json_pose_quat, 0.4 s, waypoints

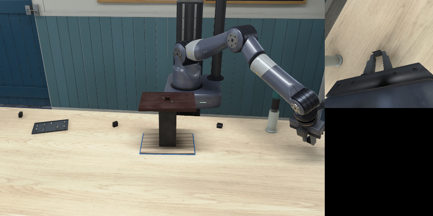R 478 483 48, -38 35 -86, 69 72 -1, 22. Base. Camera 1507 50 649, -90 -11 -43, -11 99 -1
{"arm": {"position": [0.478, 0.483, 0.048], "rotation": [0.248, -0.361, -0.894, -0.095], "gripper": 0.022}, "base": [0.000, 0.000, 0.000]}

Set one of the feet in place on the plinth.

{"arm": {"position": [0.495, 0.340, 0.118], "rotation": [0.112, -0.445, -0.889, 0.007], "gripper": 0.000}}
